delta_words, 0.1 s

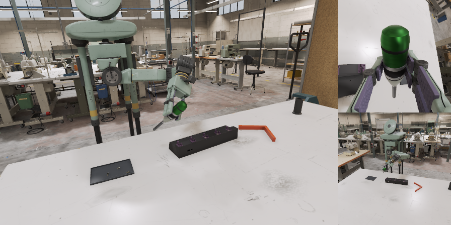R 2 243 659, -25 63 -74, -75 -61 -26, 37. Base. Camera 429, -2 34 94, 100 6 0

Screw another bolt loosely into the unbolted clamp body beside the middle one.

R right 22 up 12 away 3 tipnear 11 cw 11 tipright 11 close 16 B500500500
